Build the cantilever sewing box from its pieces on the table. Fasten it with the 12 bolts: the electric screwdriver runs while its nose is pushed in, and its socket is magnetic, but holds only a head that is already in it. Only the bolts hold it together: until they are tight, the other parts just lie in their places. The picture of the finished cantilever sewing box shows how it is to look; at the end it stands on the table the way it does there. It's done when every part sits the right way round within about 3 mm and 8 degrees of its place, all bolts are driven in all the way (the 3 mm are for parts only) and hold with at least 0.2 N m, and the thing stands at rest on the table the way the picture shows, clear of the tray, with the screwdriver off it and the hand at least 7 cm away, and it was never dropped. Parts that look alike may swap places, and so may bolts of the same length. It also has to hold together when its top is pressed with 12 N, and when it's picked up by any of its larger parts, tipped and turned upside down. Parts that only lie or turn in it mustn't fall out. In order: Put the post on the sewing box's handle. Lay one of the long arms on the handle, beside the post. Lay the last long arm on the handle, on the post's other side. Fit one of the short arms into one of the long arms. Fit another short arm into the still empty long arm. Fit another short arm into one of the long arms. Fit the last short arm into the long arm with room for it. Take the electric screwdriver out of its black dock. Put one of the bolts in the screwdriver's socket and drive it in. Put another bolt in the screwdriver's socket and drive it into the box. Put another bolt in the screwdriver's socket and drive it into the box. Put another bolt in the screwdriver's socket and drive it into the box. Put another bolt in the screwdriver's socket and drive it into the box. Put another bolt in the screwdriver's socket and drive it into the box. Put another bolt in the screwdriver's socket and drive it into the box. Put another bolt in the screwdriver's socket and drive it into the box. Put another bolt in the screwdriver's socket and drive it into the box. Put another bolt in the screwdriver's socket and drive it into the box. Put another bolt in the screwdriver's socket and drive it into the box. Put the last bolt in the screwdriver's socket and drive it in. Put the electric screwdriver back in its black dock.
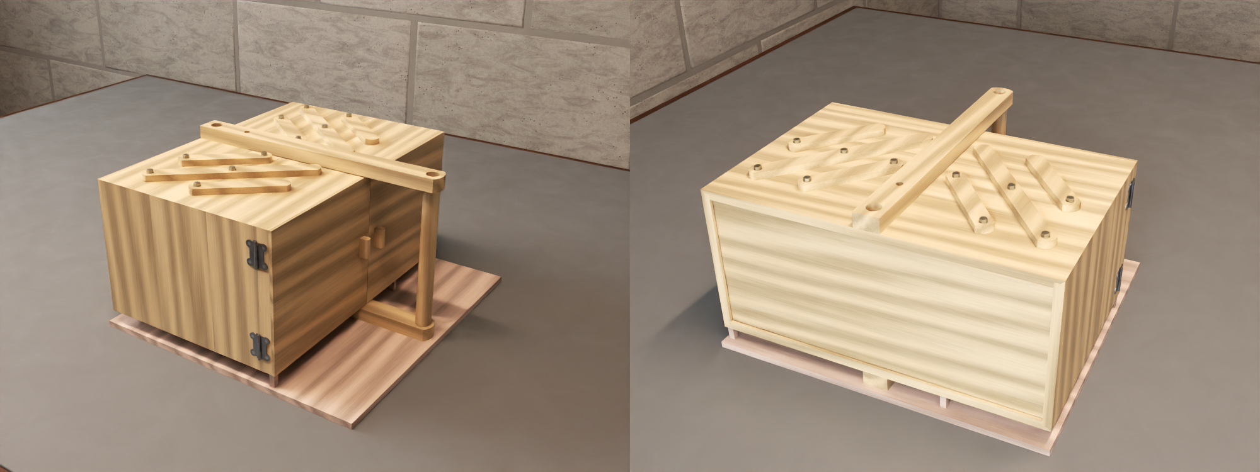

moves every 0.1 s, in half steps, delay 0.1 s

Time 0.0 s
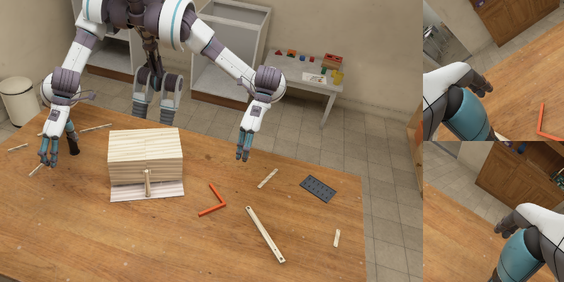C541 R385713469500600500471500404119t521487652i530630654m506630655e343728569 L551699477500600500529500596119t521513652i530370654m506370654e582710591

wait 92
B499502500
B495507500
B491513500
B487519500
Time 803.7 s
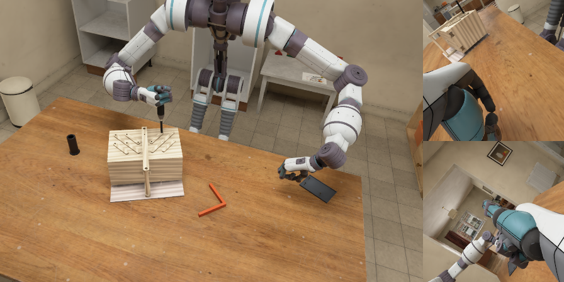C541 R482693547595495531531497405000t584618599i532546576m507544571e392731660 L614766497500600507597501474000t524454633i527429636m509446593e678684581

L598526478503542497500
R498506501 L595528481503542497500
L590528481503540497500
L580528482503536497500
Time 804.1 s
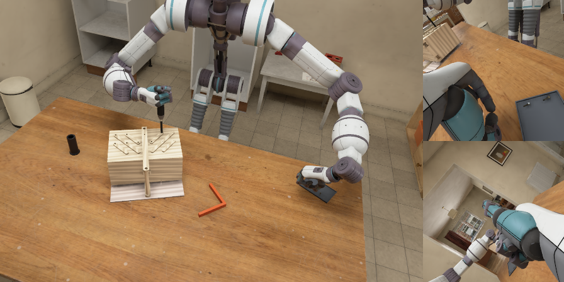C541 R482694547595495531531497405000t584618599i532546576m507544571e392731660 L635771493502600509585503448000t524454633i527429636m509446593e672690575

L564526484503528497500
L547524490503522497500
L527518494501514498500
L510512497
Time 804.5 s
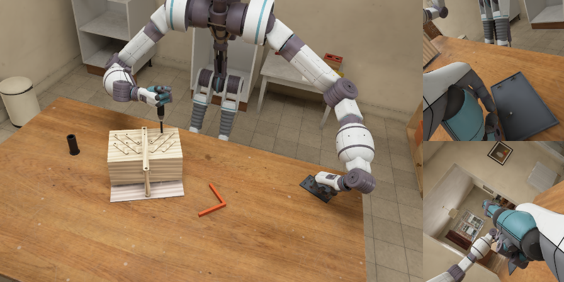C541 R482694547595495532531497405000t584618599i532546576m507544571e392731660 L650777490503599510573504431000t524454633i527429636m509446593e666694568

hold
R499506498 L498502501501502498500
R499506498
L499502498
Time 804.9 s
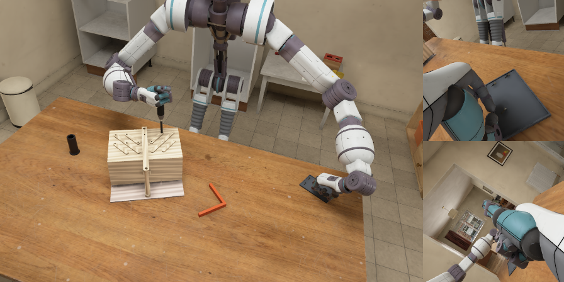C541 R482694547595495531531497405000t584618599i532546576m507544571e392731660 L651778490505599510571504429000t524454633i527429636m509446593e665694567

hold
hold
hold
hold
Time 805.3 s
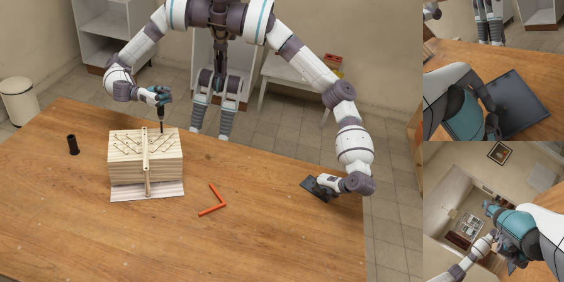C541 R482694547595495531531497405000t584618599i532546576m507544571e392731660 L651778490505599510570504429000t524454633i527429636m509446593e664694566

hold
hold
hold
hold
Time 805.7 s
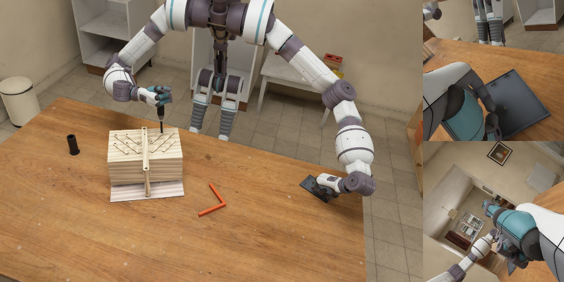C541 R482694547595495531531497405000t584618599i532546576m507544571e392731660 L651778490505599510570504429000t524454633i527429636m509446593e664694566

hold
L500502500500498500500
L501502502500494500500
L501504504500490500500
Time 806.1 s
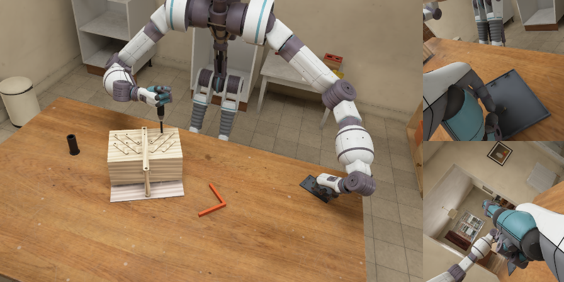C541 R482694547595495531531497405000t584618599i532546576m507544571e392731660 L651778490505599510571504429000t524454633i527429636m509446593e664694566

L500506508500484500500
L501510510500476500500
L502512514500470500500e523490526
L500516515500468500500
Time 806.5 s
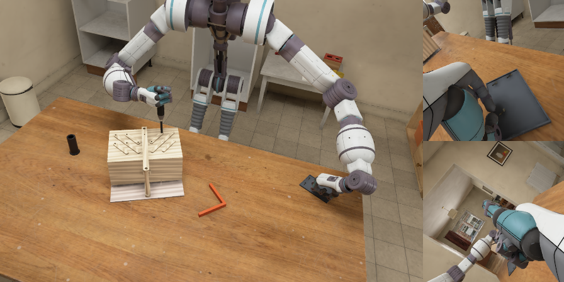C541 R482694547595495531531497405000t584618599i532546576m507544571e392731660 L651779491504599511578503438000t524454633i527429636m509446593e666694569

L500516515498472501500
L501516510498476501500
L500514508501482502500
L499514504501490502500
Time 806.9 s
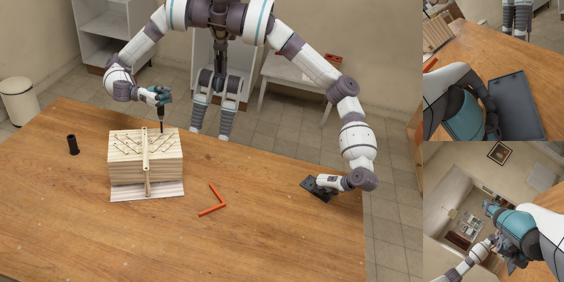C541 R482694547595495531531497405000t584618599i532546576m507544571e392731660 L651783494503599511589503455000t524454633i527429636m509446593e671693575

L498514501
L498512499
hold
L500506500
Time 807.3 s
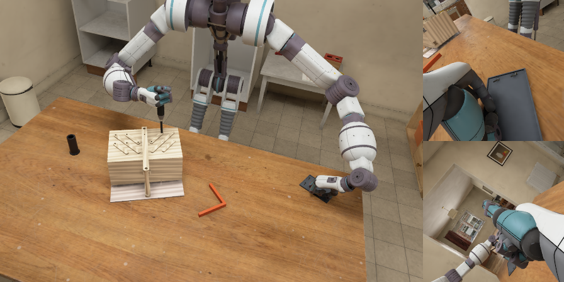C541 R482694547595495531531497405000t584618599i532546576m507544571e392731660 L651785495501599511591504459000t524454633i527430635m509446593e670694576

R499506498 L500506500500500500500
hold
Lt500500501
hold
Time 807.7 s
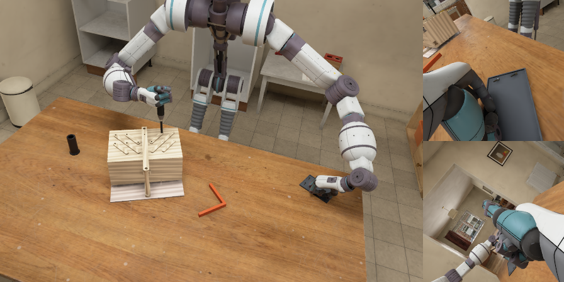C541 R482694547595495531531497405000t584618599i532546576m507544571e392731660 L651785495501599511591503459000t524454633i527430635m509446593e671694576

Li500501500
Lt500497500i500504500
Lt500496500i501505500
hold
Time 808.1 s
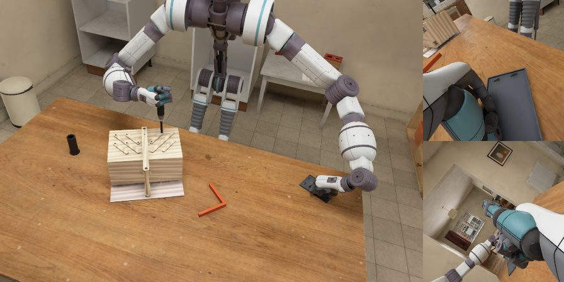C541 R482694547595495531531497405000t584618599i532546576m507544571e392731660 L651785495501599511591503459000t524453633i527431635m509446593e671694576

Lt500501500i500500501
Lt500499499i500502499m500500499
Lt500498499m500501496
L500504500i500502499
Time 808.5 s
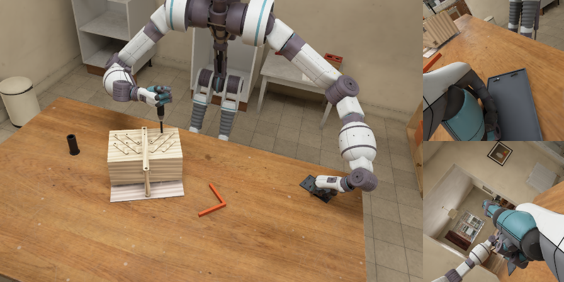C541 R482694547595495531531497405000t584618599i532546576m507544571e392731660 L651785495501599511591504459000t524451632i528434635m509446593e670694576

L502500499m500500496
L502494499m500500496
L502486499i500503499m500500496
L500480500m500500496
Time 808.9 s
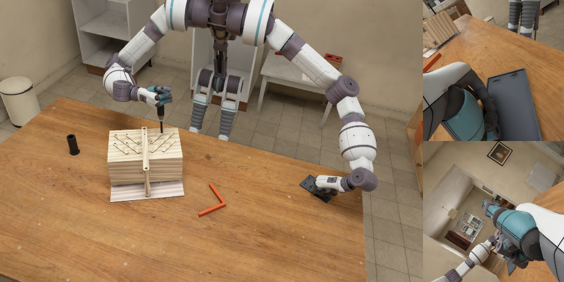C541 R482694547595495531531497405000t584618599i532546576m507544571e392731660 L651785495501599511591504459000t524450632i528434635m509446588e671694576

L500478500
L500484500m500499497
hold
Lt501497499
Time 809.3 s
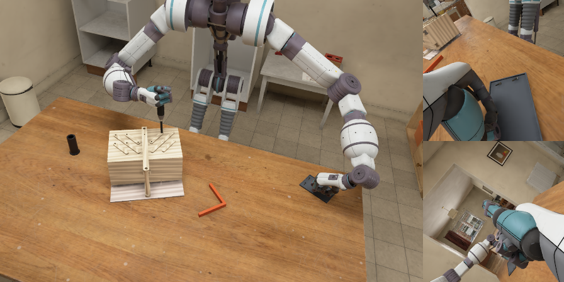C541 R482694547595495531531497405000t584618599i532546576m507544571e392731660 L651781495501599511591503459000t524451633i528434635m509446584e672691577

hold
hold
hold
hold
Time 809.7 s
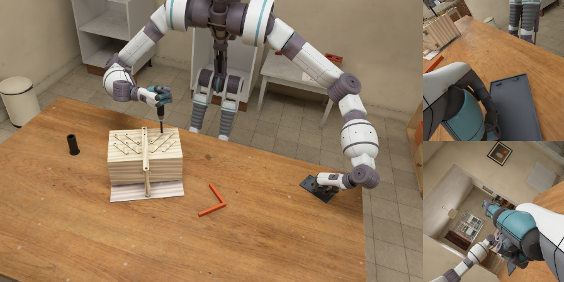C541 R482694547595495531531497405000t584618599i532546576m507544571e392731660 L651781495501599511591504459000t524450633i528434635m509445582e672691577

hold
hold
hold
hold
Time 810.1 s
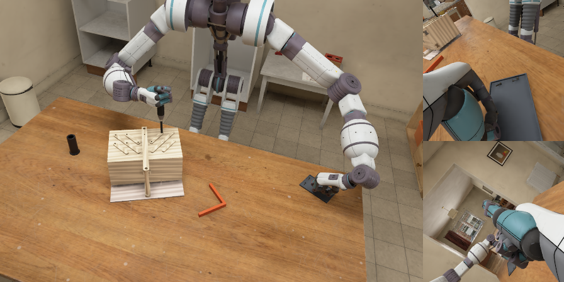C541 R482694547595495531531497405000t584618599i532546576m507544571e392731660 L651781495501599511591504459000t524450633i528434635m509445582e672691576

hold
hold
hold
hold
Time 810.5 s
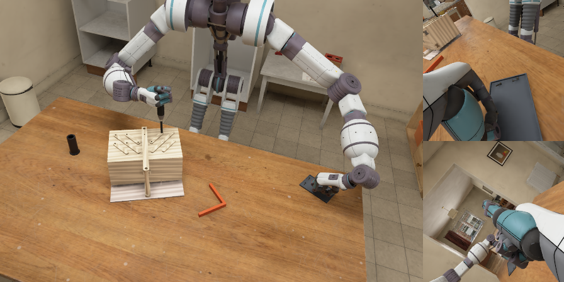C541 R482694547595495531531497405000t584618599i532546576m507544571e392731660 L651781495501599511591504459000t524450633i528434635m509445582e672691576

hold
hold
hold
hold
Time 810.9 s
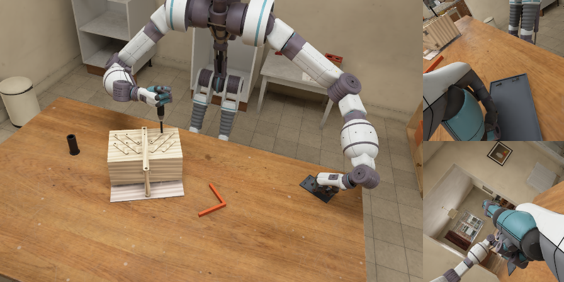C541 R482694547595495531531497405000t584618599i532546576m507544571e392731660 L651781495501599511591504459000t524450633i528434635m509445582e672691576

hold
hold
hold
hold
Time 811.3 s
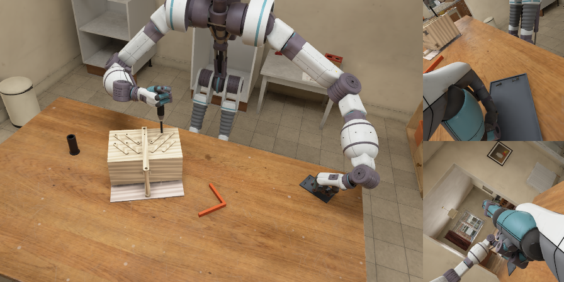C541 R482694547595495531531497405000t584618599i532546576m507544571e392731660 L651781495501599511591504459000t524450633i528434635m509445582e672691576

hold
hold
hold
hold
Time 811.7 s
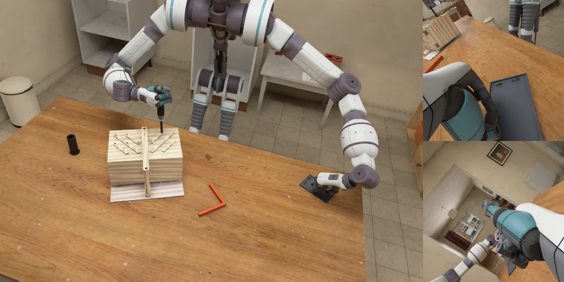C541 R482694547595495531531497405000t584618599i532546576m507544571e392731660 L651781495501599511591504459000t524450633i528434635m509445582e672691576

hold
hold
hold
hold
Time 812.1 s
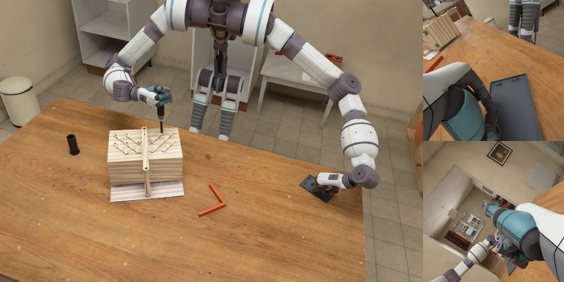C541 R482694547595495531531497405000t584618599i532546576m507544571e392731660 L651781495501599511591504459000t524450633i528434635m509445582e672691576

hold
hold
hold
hold
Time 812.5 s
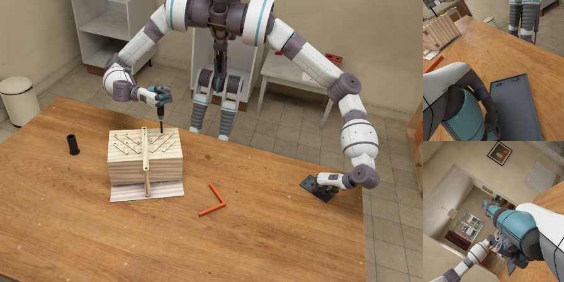C541 R482694547595495531531497405000t584618599i532546576m507544571e392731660 L651781495501599511591504459000t524450633i528434635m509445582e672691576

hold
hold
Lt500497499
hold
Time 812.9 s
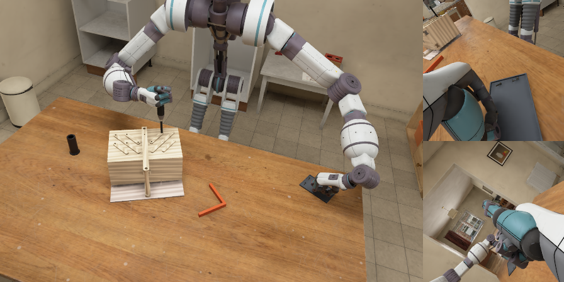C541 R482694547595495531531497405000t584618599i532546576m507544571e392731660 L651781495501599511591504459000t524450633i528434635m509445582e672691576

hold
hold
hold
hold
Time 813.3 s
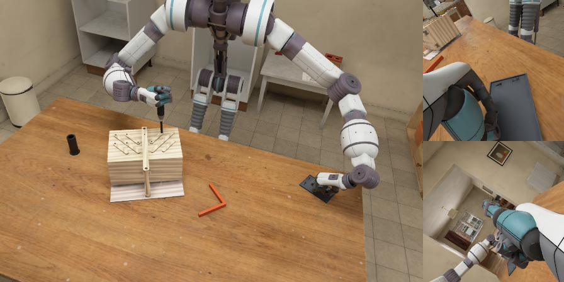C541 R482694547595495531531497405000t584618599i532546576m507544571e392731660 L651781495501599511591504459000t524450633i528434635m509445582e672691576

L498500499
L489502497501496502500
L473502494501494504500
R499500498 L453504491503490503500
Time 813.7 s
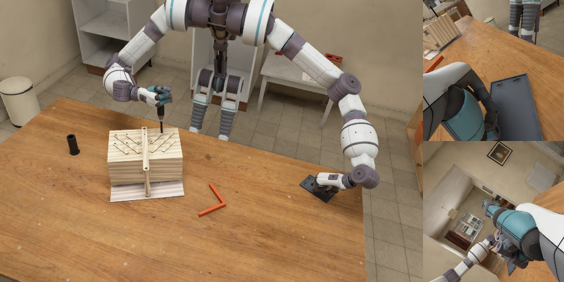C541 R482694547595495531531497405000t584618599i532546576m507544571e392731660 L650781495501599511591504460000t524450633i528434635m509445582e672692577

R501494498 L436506488506488505500
R506486494 L418510485507484508500
R515478487501498498500 L405510483507480510500e481528493
R535466477499494498500 L399504485508478512500
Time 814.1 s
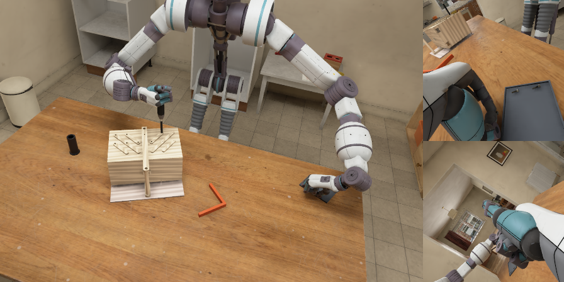C541 R483693546595494531531498405000t584618599i532546576m507544571e392731659 L638782493496599515594509468000t524450633i528434635m509445582e669696575

R553466469500490500500 L397502486508476512500
R573472459498486501500 L398500487510476514500
R585476451498486501500e532506392 L400496489510476514500
R592478447501486502500 L404492488513476515500
